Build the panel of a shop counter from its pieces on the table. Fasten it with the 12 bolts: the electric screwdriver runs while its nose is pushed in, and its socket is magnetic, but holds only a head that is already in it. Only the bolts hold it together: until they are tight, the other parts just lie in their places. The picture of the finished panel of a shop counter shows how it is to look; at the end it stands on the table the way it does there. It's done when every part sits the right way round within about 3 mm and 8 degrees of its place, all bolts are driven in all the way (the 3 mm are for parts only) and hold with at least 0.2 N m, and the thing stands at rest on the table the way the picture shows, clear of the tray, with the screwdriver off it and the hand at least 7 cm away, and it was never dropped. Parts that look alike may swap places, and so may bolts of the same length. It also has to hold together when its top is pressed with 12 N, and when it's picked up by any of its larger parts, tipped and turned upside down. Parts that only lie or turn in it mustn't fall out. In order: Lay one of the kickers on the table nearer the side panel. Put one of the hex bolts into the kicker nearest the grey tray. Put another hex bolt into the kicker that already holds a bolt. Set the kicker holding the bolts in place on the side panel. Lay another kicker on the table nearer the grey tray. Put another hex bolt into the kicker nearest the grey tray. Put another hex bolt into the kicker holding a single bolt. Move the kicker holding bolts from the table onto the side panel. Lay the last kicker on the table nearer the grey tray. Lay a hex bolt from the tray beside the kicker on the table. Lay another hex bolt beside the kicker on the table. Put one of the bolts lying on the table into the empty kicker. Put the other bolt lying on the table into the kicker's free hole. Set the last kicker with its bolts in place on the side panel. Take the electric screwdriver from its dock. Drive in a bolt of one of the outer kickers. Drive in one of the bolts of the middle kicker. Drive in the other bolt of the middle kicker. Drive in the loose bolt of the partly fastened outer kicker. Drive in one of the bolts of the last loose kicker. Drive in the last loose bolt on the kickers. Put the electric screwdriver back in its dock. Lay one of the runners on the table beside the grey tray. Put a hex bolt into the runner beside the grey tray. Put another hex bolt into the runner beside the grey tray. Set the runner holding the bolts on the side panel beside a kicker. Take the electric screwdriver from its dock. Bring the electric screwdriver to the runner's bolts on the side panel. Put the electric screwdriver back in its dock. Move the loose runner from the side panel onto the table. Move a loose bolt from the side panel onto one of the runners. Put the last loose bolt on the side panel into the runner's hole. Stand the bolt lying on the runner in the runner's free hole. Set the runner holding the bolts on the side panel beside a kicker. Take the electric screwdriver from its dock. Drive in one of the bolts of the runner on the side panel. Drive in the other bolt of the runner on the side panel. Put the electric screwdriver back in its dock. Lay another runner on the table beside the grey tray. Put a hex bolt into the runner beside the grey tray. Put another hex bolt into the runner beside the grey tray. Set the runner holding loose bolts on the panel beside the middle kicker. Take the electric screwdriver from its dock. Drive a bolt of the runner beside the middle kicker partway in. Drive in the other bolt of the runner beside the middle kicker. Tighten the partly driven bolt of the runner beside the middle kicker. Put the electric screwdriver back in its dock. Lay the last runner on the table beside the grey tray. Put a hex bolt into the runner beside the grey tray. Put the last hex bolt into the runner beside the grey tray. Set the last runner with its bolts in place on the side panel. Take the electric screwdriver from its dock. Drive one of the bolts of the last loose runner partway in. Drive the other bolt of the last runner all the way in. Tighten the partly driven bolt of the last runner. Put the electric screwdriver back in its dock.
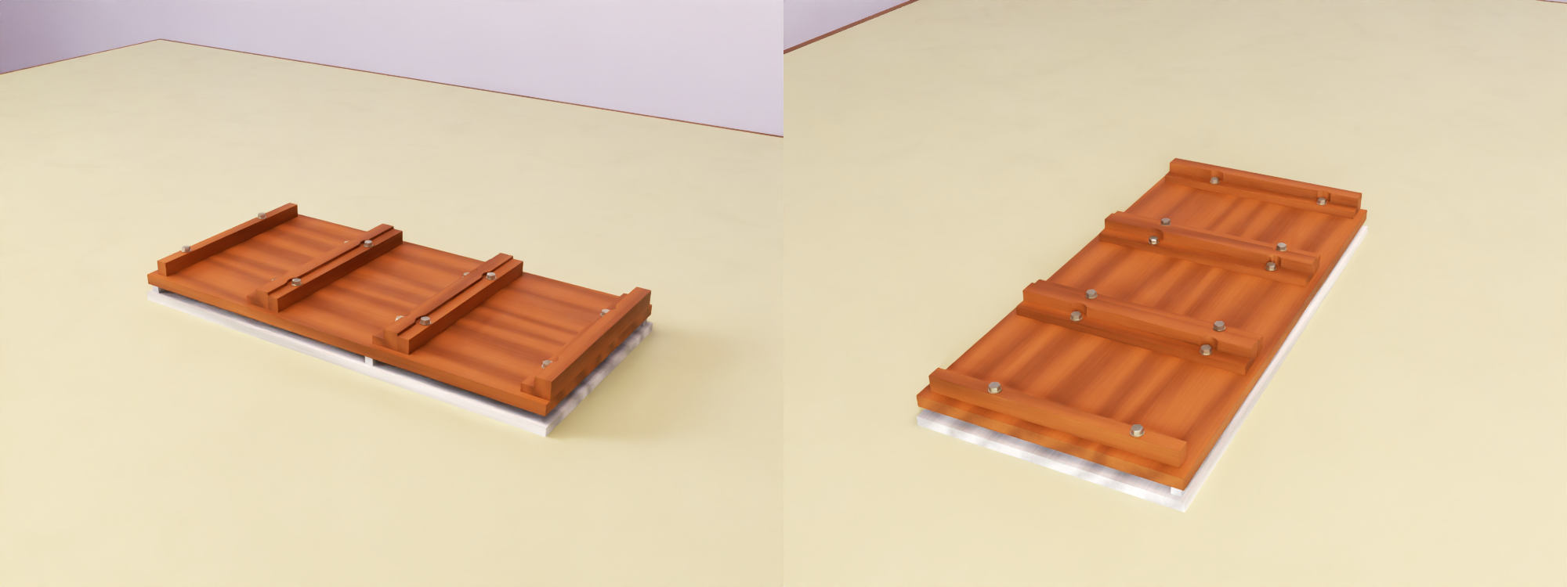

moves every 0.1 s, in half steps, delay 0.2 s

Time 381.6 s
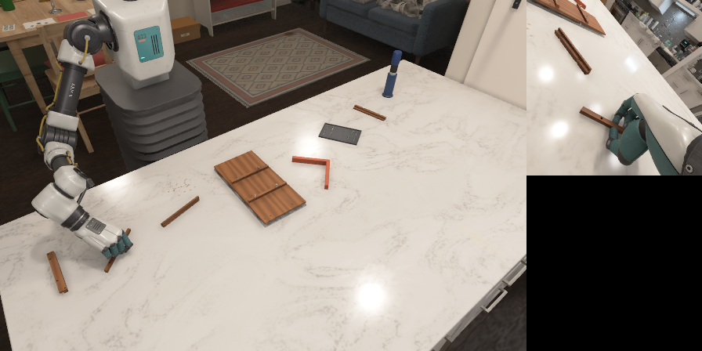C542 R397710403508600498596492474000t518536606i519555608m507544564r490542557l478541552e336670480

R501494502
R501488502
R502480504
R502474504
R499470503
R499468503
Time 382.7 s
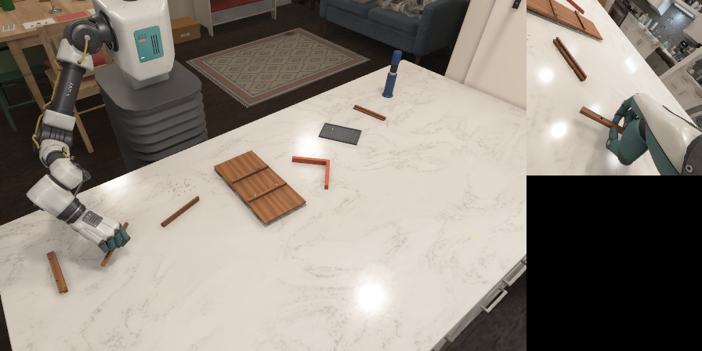C542 R397703403508600498596492474000t518536606i519555608m507544564r490543557l478541552e334668478

hold
hold
Ri500497499
hold
hold
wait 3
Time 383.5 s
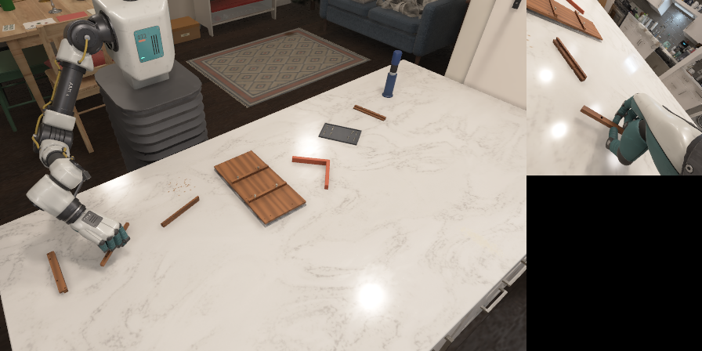C542 R397703403508600498596492474000t518536606i519555608m507544564r490543557l478541552e334668478

hold
hold
hold
hold
hold
hold
hold
hold
hold
hold
hold
hold
Ri501496498
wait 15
R499494503500502500500
R497494499500506500500
R494492496500514500500
R489492494499522498500
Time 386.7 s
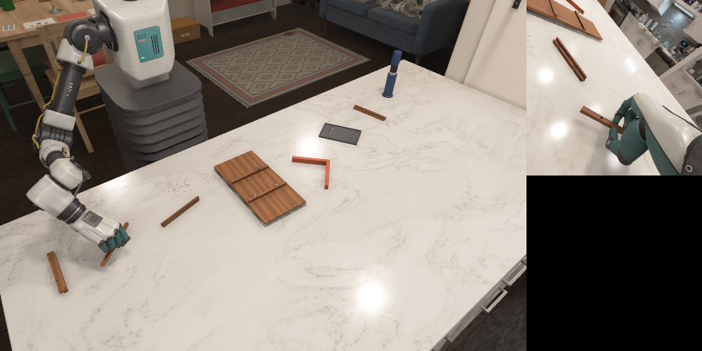C542 R397703403508600498596492473000t518536606i519555608m507544564r490543557l478541552e334668478

R482490491497528499500
R479490488497534499500
R480490485500538500500
R481492487500540500500
R481490487499540498500
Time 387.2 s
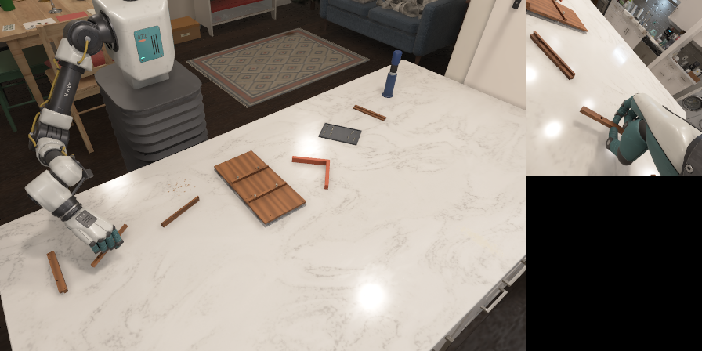C542 R392701400508600496586491450000t518536606i519555608m507544564r490543557l478541552e329668481

R481490487497540499500
R480488485498540501500
R481488487500538500500
R481490487500538500500
R481490487497540499500
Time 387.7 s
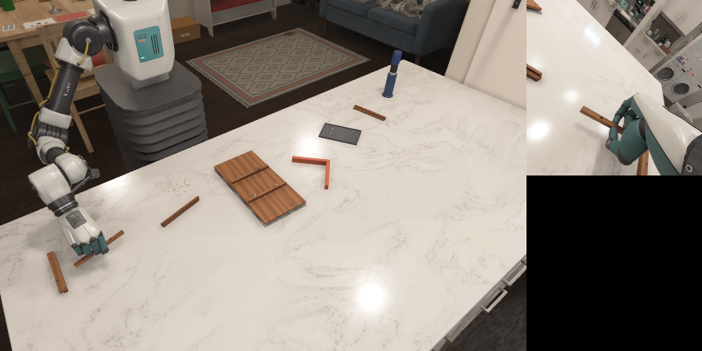C542 R388700396507600493567490426000t518536606i519555608m507544564r490543557l478541552e328670484

R482490489498540501500
R482488489500540500500
R482488486500540500500
R481488487498540501500
R481490487498538501500
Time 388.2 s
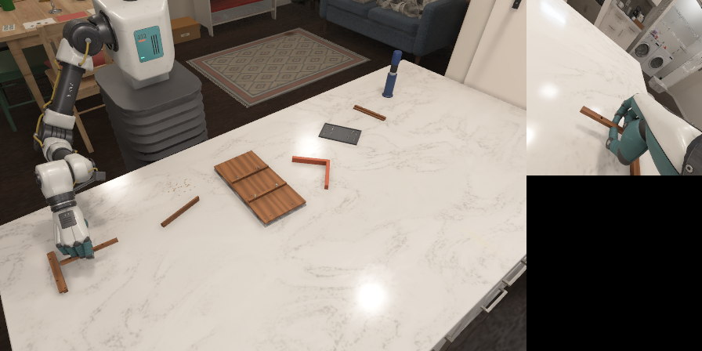C542 R383698392505599491538490408000t518536606i519555608m507544564r490543557l478541552e331672486

R479490488498540501500
R481490487500538500500
R481490487499540498500
R481490487499540498500
R478490486498540501500
